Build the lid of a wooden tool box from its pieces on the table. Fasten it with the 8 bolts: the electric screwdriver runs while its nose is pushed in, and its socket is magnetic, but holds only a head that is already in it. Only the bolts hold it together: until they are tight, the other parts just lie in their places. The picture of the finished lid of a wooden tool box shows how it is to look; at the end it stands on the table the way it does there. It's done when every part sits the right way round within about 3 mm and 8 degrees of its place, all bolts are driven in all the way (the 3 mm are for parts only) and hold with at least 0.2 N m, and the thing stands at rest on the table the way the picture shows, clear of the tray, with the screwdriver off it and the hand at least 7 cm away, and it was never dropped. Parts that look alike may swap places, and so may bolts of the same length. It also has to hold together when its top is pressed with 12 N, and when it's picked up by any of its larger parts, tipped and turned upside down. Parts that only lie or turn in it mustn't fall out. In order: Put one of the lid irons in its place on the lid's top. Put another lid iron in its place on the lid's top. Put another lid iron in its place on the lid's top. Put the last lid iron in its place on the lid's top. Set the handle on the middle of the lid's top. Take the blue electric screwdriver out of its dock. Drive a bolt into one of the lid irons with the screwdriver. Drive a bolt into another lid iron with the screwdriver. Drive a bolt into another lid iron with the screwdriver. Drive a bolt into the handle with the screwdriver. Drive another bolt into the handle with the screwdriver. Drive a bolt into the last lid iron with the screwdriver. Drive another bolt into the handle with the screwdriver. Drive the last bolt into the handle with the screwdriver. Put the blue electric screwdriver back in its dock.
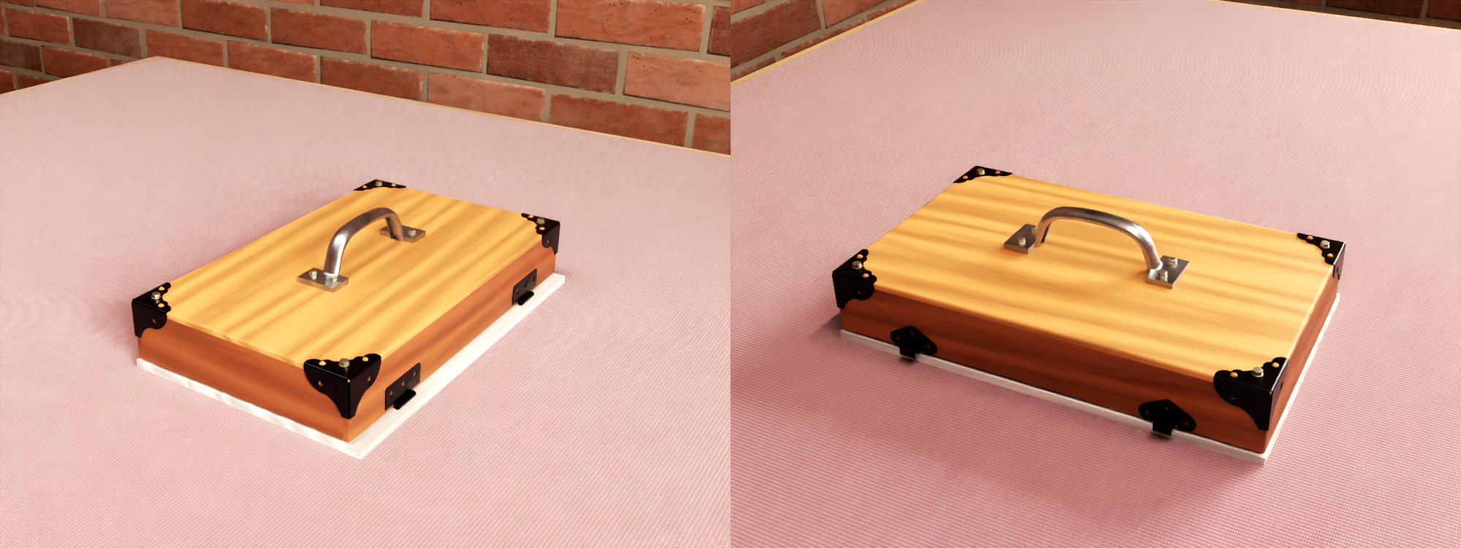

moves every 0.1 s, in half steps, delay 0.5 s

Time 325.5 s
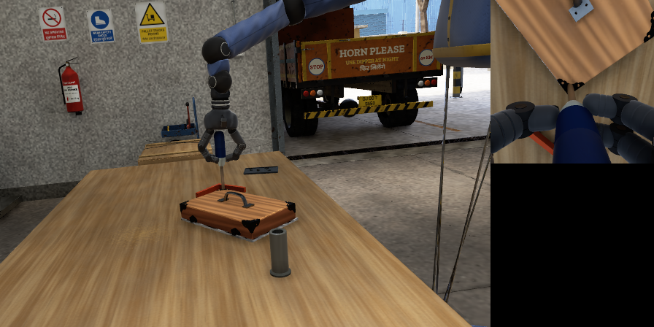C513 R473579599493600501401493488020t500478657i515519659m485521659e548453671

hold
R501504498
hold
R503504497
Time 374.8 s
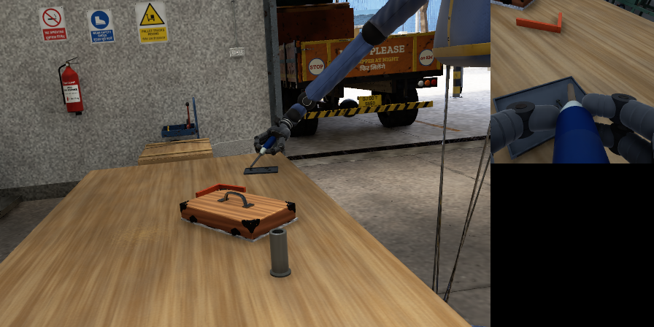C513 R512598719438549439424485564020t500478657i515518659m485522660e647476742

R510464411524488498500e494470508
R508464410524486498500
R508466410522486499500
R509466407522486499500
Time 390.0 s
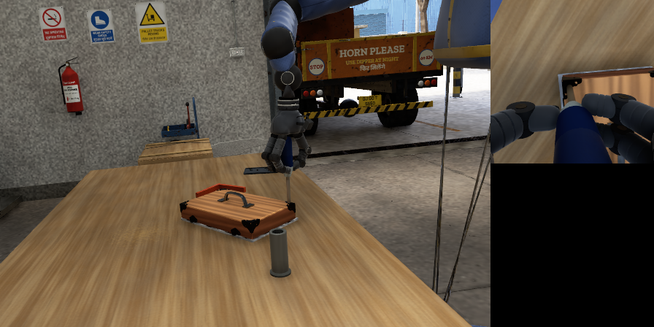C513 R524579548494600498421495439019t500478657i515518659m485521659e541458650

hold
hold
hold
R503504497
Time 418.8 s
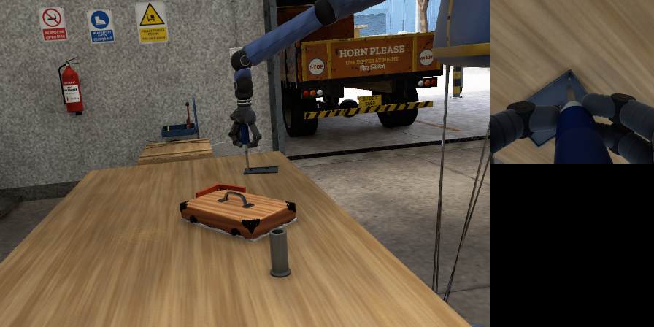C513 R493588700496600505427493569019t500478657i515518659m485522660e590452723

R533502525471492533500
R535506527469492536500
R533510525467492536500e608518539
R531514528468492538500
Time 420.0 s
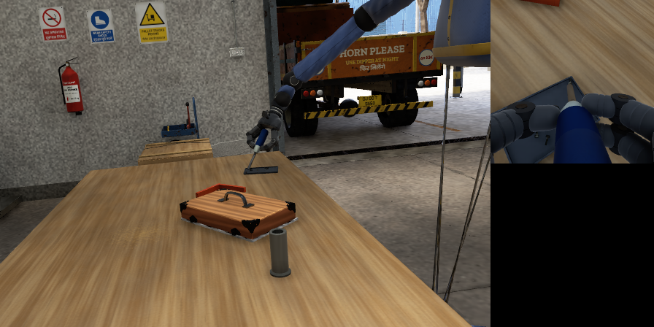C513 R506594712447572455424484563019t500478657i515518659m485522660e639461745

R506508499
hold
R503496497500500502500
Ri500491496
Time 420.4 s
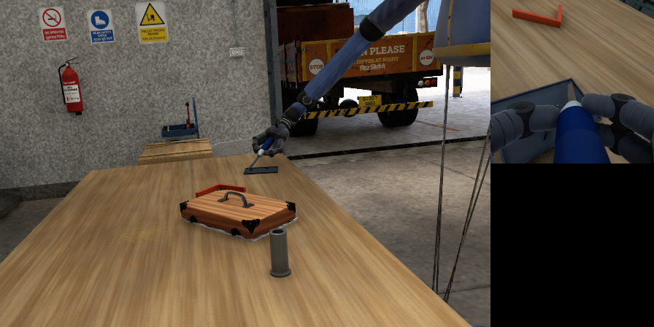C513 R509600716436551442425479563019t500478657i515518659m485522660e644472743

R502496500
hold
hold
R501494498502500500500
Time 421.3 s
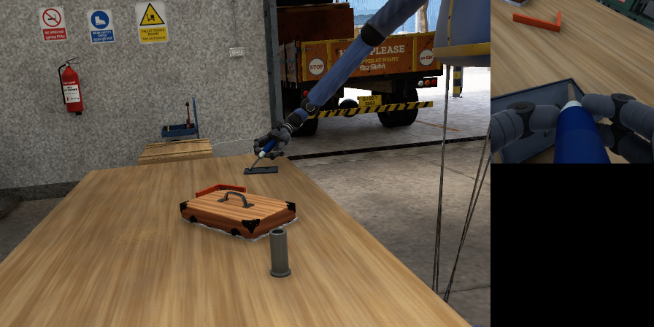C513 R510602716434547441426478564019t500478657i515518659m485522660e645477741

hold
R499496496
R497498497
R495500495
R495500495
R496500493
R496500493e484508493
R497498495
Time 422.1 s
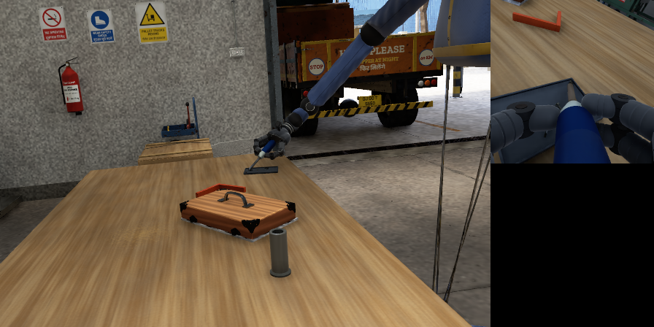C513 R510602716434547441426478564019t500478657i515518659m485522660e645477741

R497496495
R499498496
R501498496
R501496496
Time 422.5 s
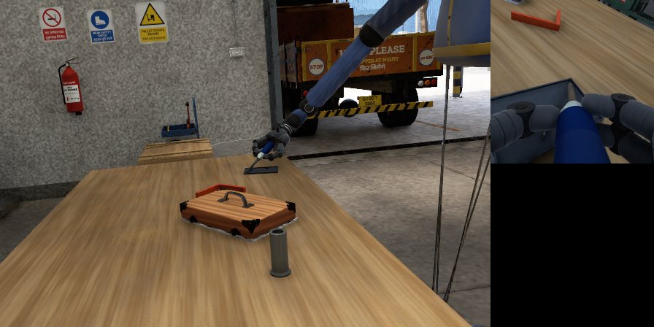C513 R508603715434547441426478564019t500478657i515518659m485522660e643478740

hold
R499496496
R499496496
hold
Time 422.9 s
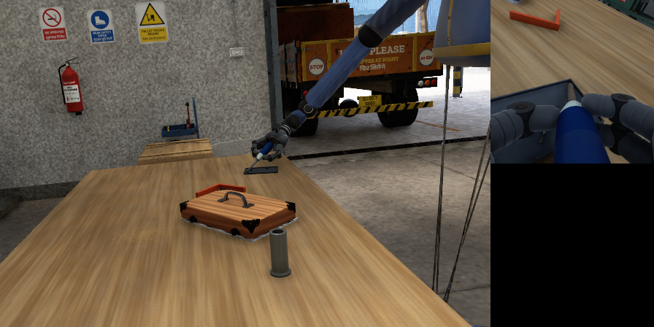C513 R507603715434547441426478564019t500478657i515518659m485522660e642479740

hold
hold
hold
hold
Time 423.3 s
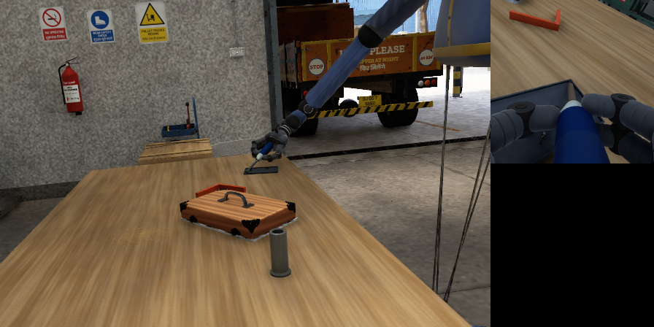C513 R507604714434547441426478564019t500478657i515518659m485522660e642479740

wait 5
R501496498500500498500
R501494496491508490500
R501494496480516478500
R501494498475520473500
R502494500475520471500m500484491
R500494500473520471500
R500494500475520471500
R502496500483514479500
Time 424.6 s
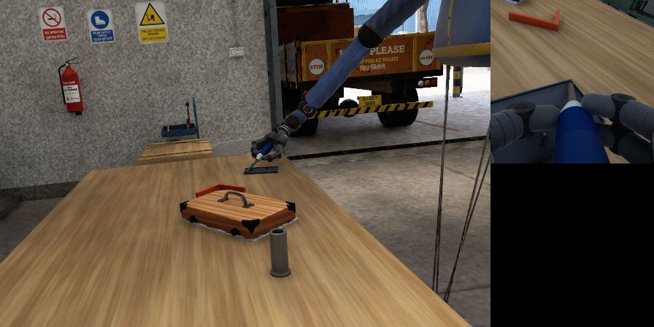C513 R507604714434547441427482566019t500478657i515518659m485522660e642479740

R501494498
hold
hold
hold
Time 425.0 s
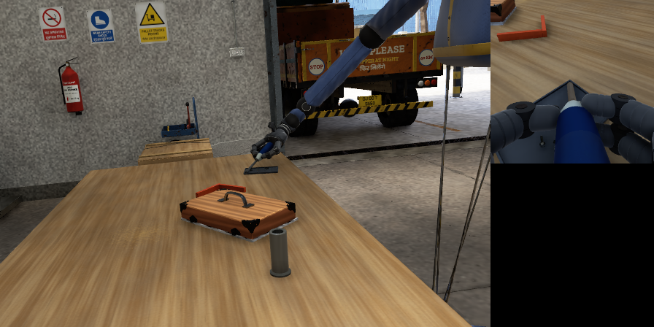C513 R507603714436549441437511577019t500478657i515518659m485522660e643480740

hold
hold
Ri500492497
hold
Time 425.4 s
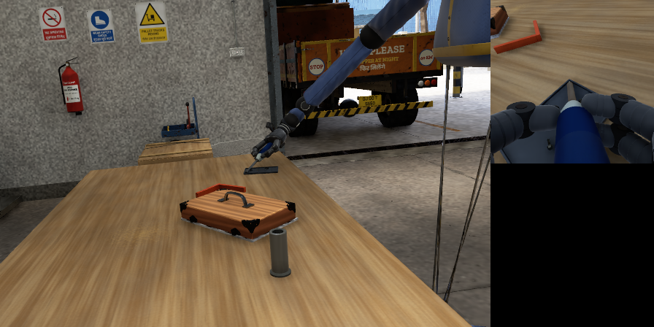C513 R507603714436550441444522580019t500478657i515518659m485522660e644481740

Rm500483491
hold
hold
R501494498
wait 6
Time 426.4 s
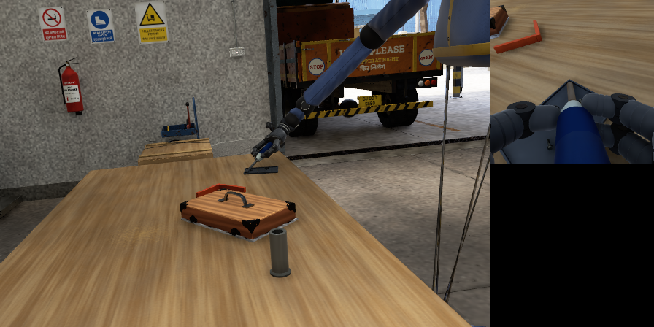C513 R507603714436550441443522579019t500478657i515518659m485522660e644480740

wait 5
R504492501
R507490503e494498499
R510488506
R515486511
R523482517
R525482519
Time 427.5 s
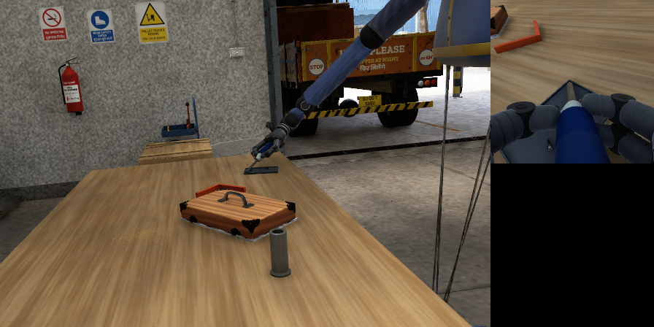C513 R507603714436550441443522579019t500478657i515518659m485522660e644480740

R522486515
R514490509
R507492503
hold
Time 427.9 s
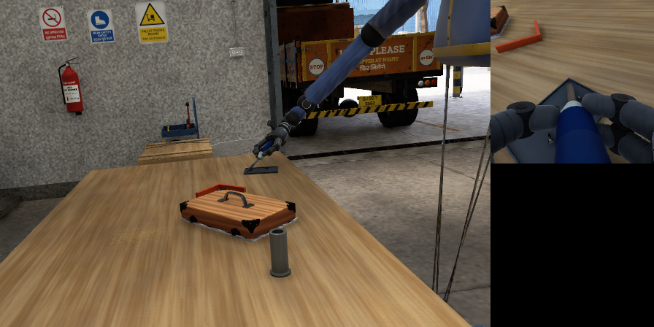C513 R509601716436550441444522580019t500478657i515518659m485522660e645478741

hold
hold
hold
hold
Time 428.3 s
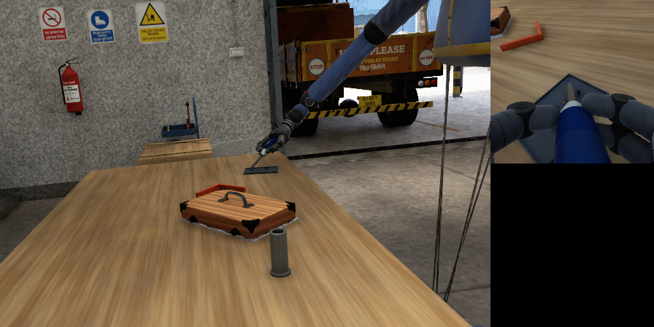C513 R513600719436550441444522580019t500478657i515518659m485522660e649476742

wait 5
Rt500514494
hold
hold
Rt500514493m500483490
hold
hold
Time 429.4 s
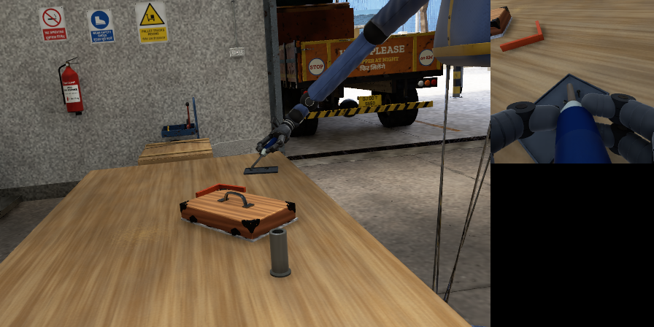C513 R513600719436550441444522580019t500478657i515518659m485522660e649476742

hold
hold
hold
hold
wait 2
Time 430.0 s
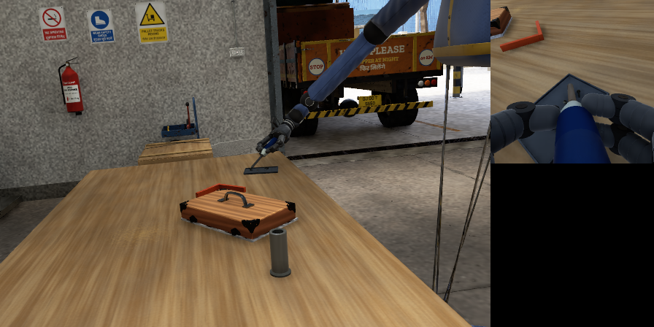C513 R513600719436550441444522580019t500478657i515518659m485522660e649476742

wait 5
R498490492
R496482482502500500500
R488470468506498499500
R483460453510496500500e489478507
R475456436514494499500
R471454427518494498500
R467454419521492495500e472474502
R467458417523490495500
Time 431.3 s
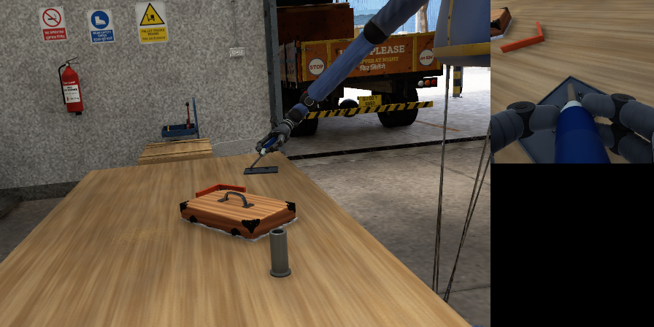C513 R512598718436550441444522580019t500478657i515518659m485522660e649475743

R464460416523490495500
R464462414523490495500e451486493
R464462414523488495500
R464466414523488495500
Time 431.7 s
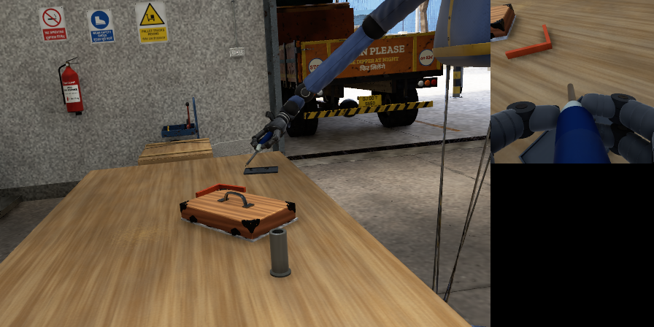C513 R507591706439556444441514579019t500478657i515518659m485522660e647469744

R463468412521488495500e430494479
R461470411521488495500
R461470411523488493500
R461474411523488493500e410494465
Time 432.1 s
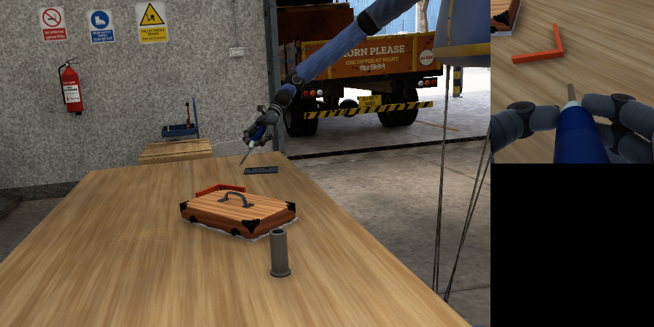C513 R499584688444567451436503577019t500478657i515518659m485522660e640465744

R461474411521486493500
R460474409521486493500
R463476410521486491500e399490445
R463478410521486491500
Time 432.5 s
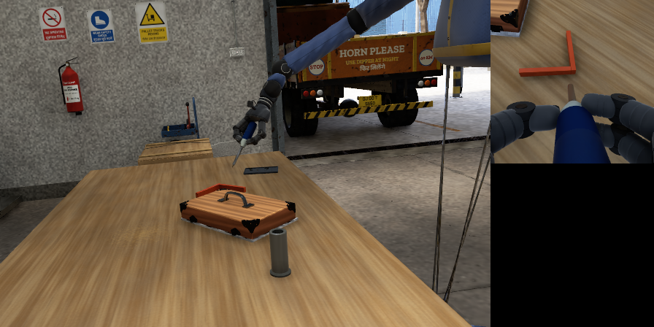C513 R491578670450576458429493571019t500478657i515518659m485522660e626463740

R461480411521486491500e394486430
R460482409521486491500
R458482407521486491500e392482414
R459484405520486489500
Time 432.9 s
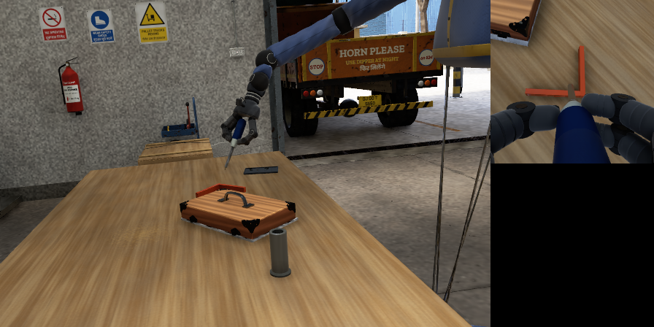C513 R482574651458584466422486562019t500478657i515518659m485522659e607462732

R458484407518486490500e396482399
R458488409518486490500
R459488411518486490500e407482382
R460488407518484490500
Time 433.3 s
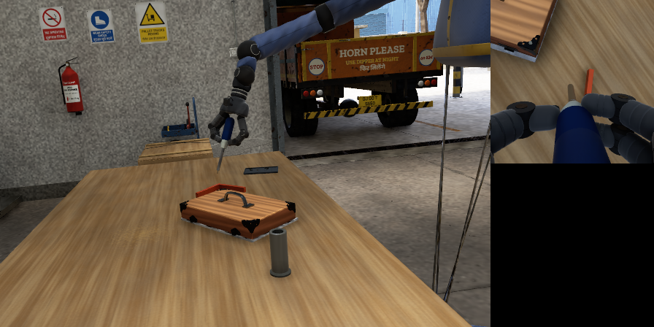C513 R474571632466591474415483550019t500478657i515518659m485522659e585459718

R460490407518484490500
R460494407518484488500e421484356
R460494409516486488500
R463496412516486490500
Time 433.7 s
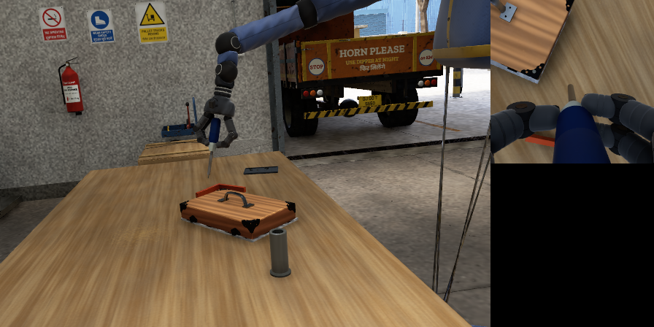C513 R465569613475595483409483539019t500478657i515518659m485522659e564455697

R465498418514486491500i500492497e455494348
R468504423512488491500
R474508434509492496500
R484512450506496499500
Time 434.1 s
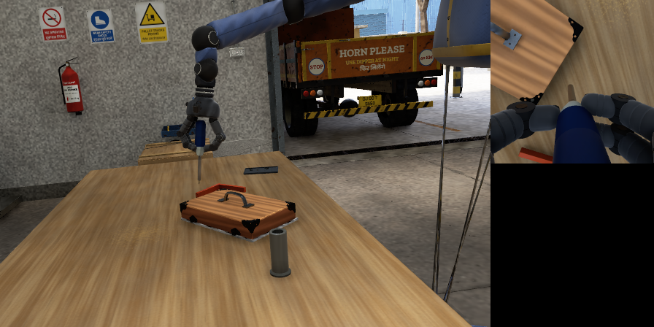C513 R456568594485599493404487525019t500478657i515518659m485522659e546451669

R491512469
R496510484
R500506492
R501504496
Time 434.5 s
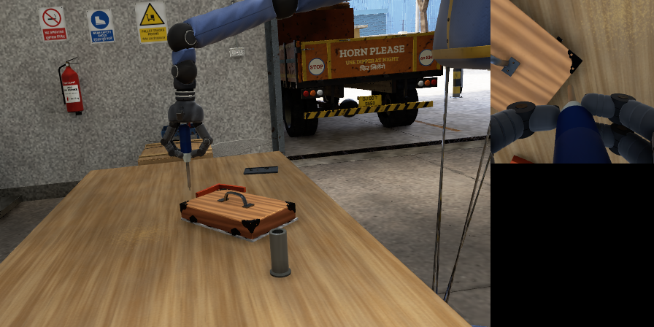C513 R447569577493600501401493514019t500478657i515518659m485522659e536450638

hold
hold
hold
hold
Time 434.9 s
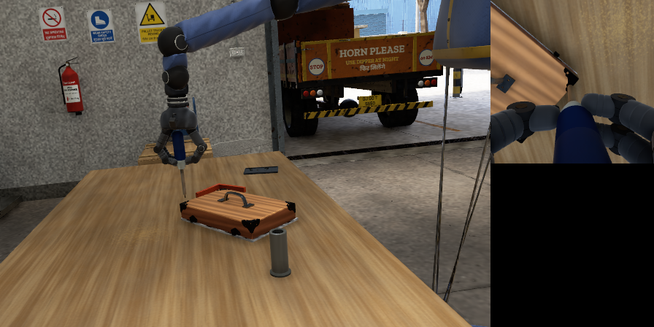C513 R445572569494600503401494513019t500478657i515518659m485522659e535452625

hold
Rm500483491
hold
hold
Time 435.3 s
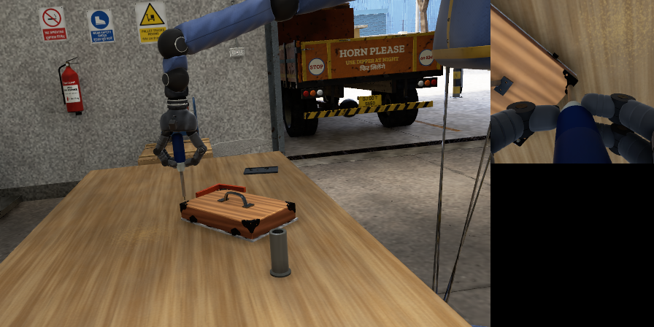C513 R444573569494600503401494513019t500478657i515518659m485522659e535453624

hold
hold
hold
hold
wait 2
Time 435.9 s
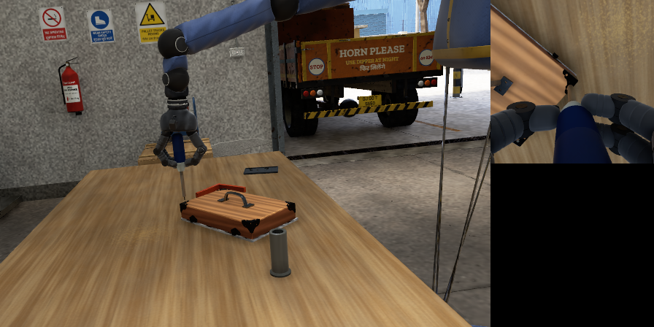C513 R444573569494600503401494513019t500478657i515518659m485522659e535453624

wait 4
R503498497
R503500493
R503502493
R504504493
R505504495
R503502497
hold
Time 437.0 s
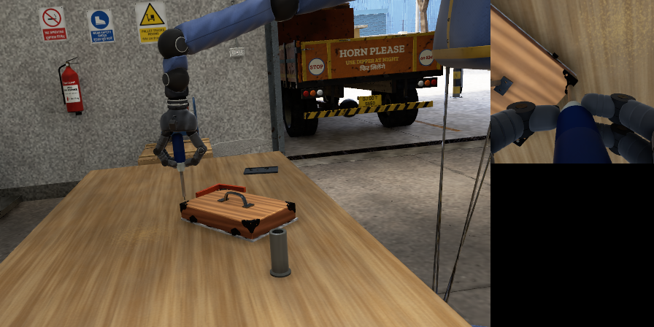C513 R444573569494600503401494513019t500478657i515518659m485522659e535453624

hold
hold
hold
hold
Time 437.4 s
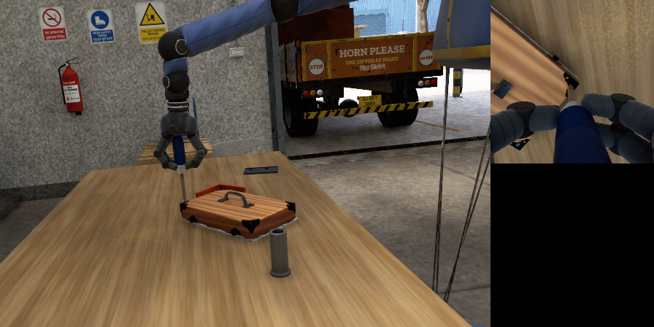C513 R445575568494600503401494513019t500478657i515518659m485522659e535454623

hold
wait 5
R503496497
hold
R501498498
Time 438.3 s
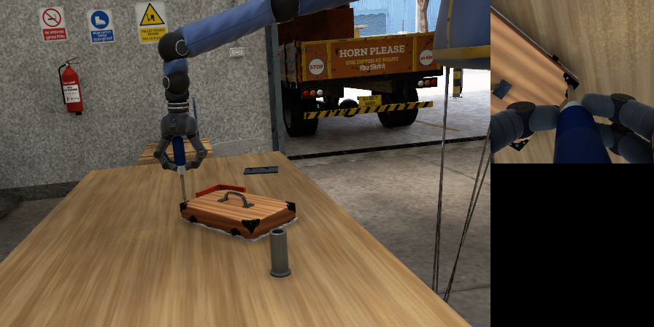C513 R445575568494600503401494513019t500478657i515518659m485522659e535454623

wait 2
R503496497
hold
R503496497
R503496497
R504498499
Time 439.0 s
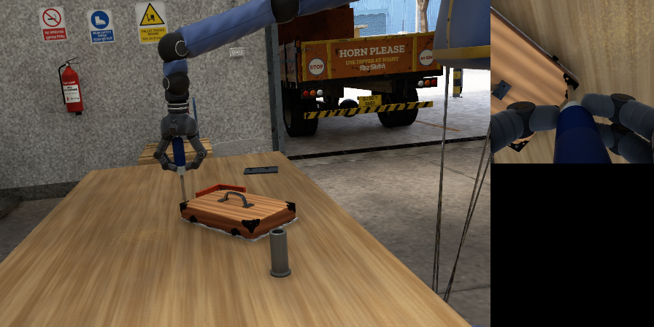C513 R444576568494600503401494513019t500478657i515518659m485522659e535455623

hold
R502496501
R502496500
hold
R501496498
R500496498
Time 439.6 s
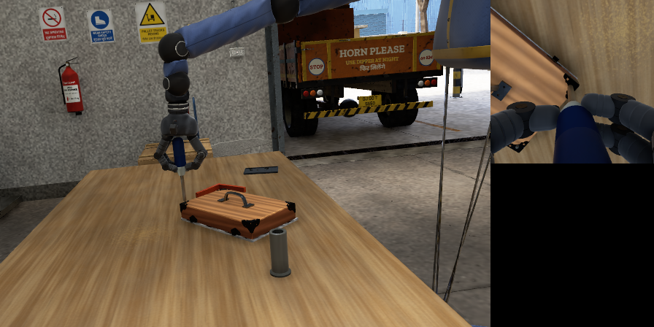C513 R445576568494600503401494513019t500478657i515518659m485522659e535455623

R501498496
hold
R505496495
R505496497
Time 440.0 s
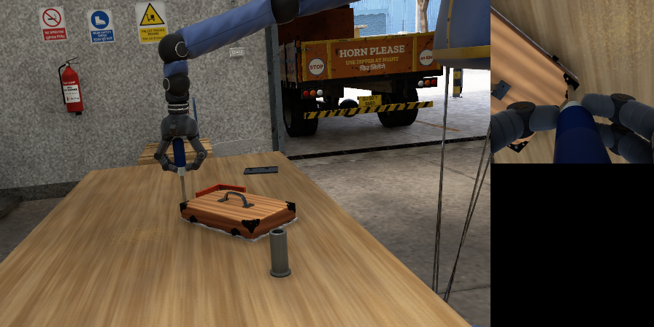C513 R445577568494600503401494513019t500478657i515518659m485522659e535455623

hold
R506496499m500484491
R506496501
R504498501
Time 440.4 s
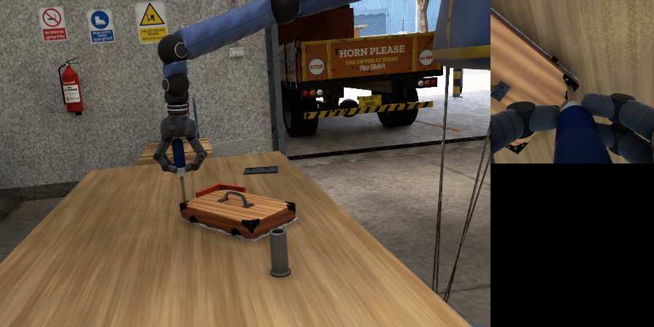C513 R444577568494600503401494513019t500478657i515518660m485522659e535456622

R502496501
R500496502
R498496500
hold
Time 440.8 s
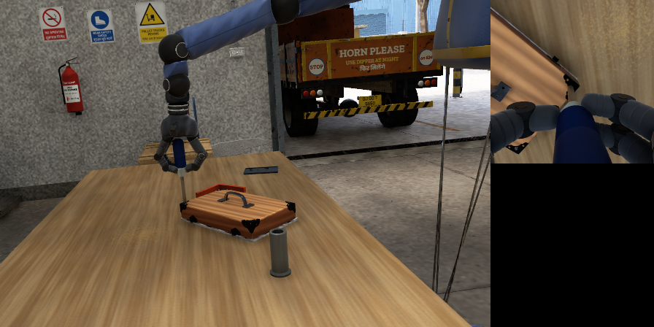C513 R445577568494600503401493513019t500478658i515518660m485522659e535456623

R499496496
R501496494
R503496495
R506496499
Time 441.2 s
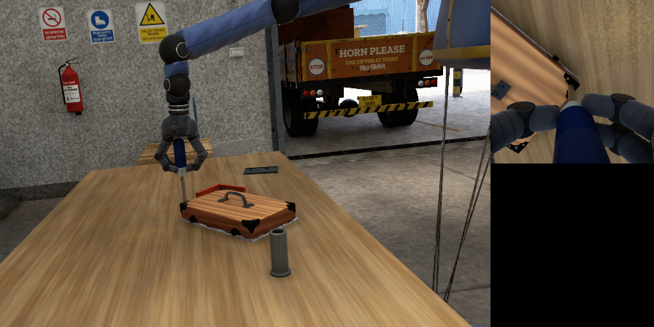C513 R445577568494600503401493513019t500478657i515518659m485522659e535456623

Ri500492496
hold
hold
hold
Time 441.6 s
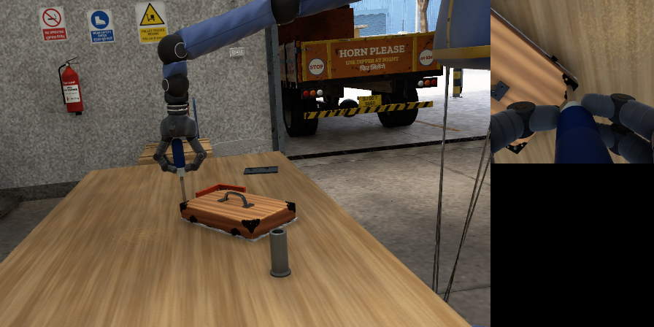C513 R444577568494600503401494513019t500478657i515518660m485522659e535456622

hold
hold
R504498499m500484492
R504500499
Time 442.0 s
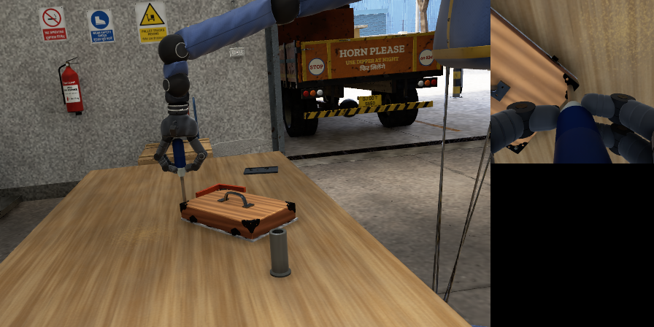C513 R444577568494600503401494513019t500478657i515518659m485522659e535456622

R503502497
R503504497
hold
hold
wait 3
